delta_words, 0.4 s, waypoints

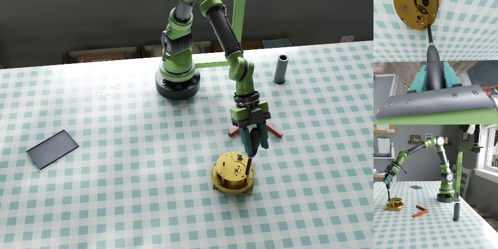R 189 995 765, 22 82 -53, 92 0 39, 39. Camera 1974, 0 76 65, 100 0 0

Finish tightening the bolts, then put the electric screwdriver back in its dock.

R down 7 tipaway 0 close 10
